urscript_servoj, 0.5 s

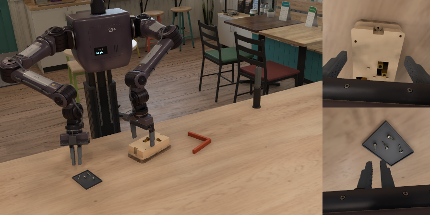R joints 74 54 -93 94 -64 -28 149, 547 -300 839, 31 -14 -94, 41 91 0, 14. L joints 92 5 -117 74 -65 8 -90, 508 10 839, 0 1 -100, -94 -34 0, 109. Torso joints 741. Base. Camera 1919 -507 1662, -84 36 -41, 42 91 -5
servoj([1.2896, 0.9403, -1.6155, 1.6334, -1.1236, -0.4914, 2.6063]) # right
rq_move(223) # right
servoj([1.5991, 0.0911, -2.0389, 1.2937, -1.1362, 0.1419, -1.5667]) # left
rq_move(3) # left
set_torso([0.741])
set_base([0.000, 0.000, 0.0000])

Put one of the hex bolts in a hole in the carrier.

servoj([1.6145, 0.0952, -2.0300, 1.3035, -1.1508, 0.1513, -1.5641]) # left
set_base([0.000, 0.000, 0.0002])
